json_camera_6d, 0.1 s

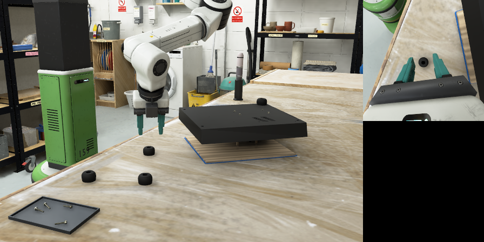R -90 23 1088, -6 77 64, 99 -3 14, 47. Base. Camera 375, 0 -97 -26
{"arm": {"position": [-0.090, 0.023, 1.088], "rotation": [-0.128, -0.638, 0.760, 0.990, -0.034, 0.138], "gripper": 0.047}, "base": [0.000, 0.000, 0.000]}

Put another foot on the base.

{"arm": {"position": [-0.094, 0.042, 1.087], "rotation": [-0.048, -0.639, 0.768, 0.999, -0.013, 0.052], "gripper": 0.047}, "base": [0.000, 0.000, 0.000]}
